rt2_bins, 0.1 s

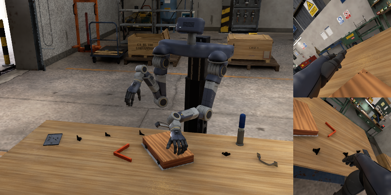R 321 -283 169, 0 0 -100, 100 0 0, 96, tips 15 -12 123, 21 106 124, 4 106 125, -13 107 122, -28 104 102. L 670 206 75, 45 23 -86, -66 -57 -49, 0, tips 65 -96 80, 23 -80 105, 5 -84 112, -13 -78 106, -32 -68 91. Base. Camera 1945 825 946, -79 -49 -35, -53 85 -1

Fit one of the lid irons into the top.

0 128 129 128 128 128 128 0 128 128 128 128 128 128 128 128 128 128 128 128 128 128 128 128 129 128 128 128 128 255 128 128 128 128 128 128 128 128 128 128 128 128 128 128 128 129 127 127
